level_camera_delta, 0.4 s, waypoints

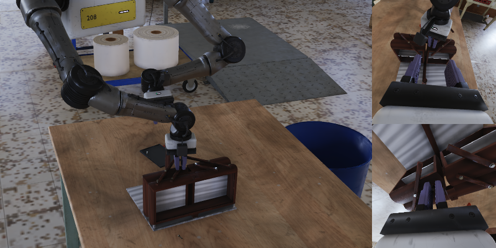R 3 994 1616, 0 100 0, 99 0 14, 10. L -53 900 1769, 32 36 -88, -94 0 -34, 54. Base. Camera 1174, 1 46 89, 100 -2 0

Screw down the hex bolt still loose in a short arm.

R500500498500389500501 L500500499 B500500500
